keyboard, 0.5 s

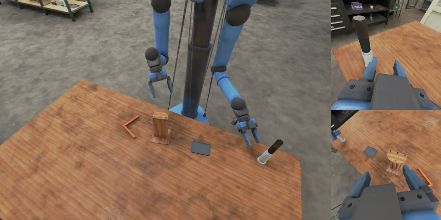R -20 674 705, 26 74 -62, -92 0 -39, 94. L 472 820 468, 28 46 -84, -95 3 -30, 48. Base. Camera 1724, -1 76 65, 100 1 0

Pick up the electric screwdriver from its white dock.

L> d57 f3 w2 k4 q15 l1 z5
